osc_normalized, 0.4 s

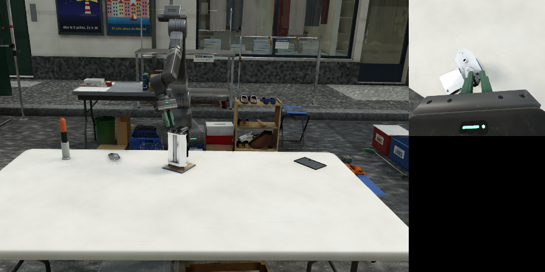R 493 -138 997, 46 17 -87, 36 -93 0, 15. Base. Camera 2268 -432 1518, -92 25 -31, 25 97 2

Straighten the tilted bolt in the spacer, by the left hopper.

[0.011, 0.002, -0.014, -0.012, 0.005, 0.000, 0.66, 0.000, 0.000, 0.000]
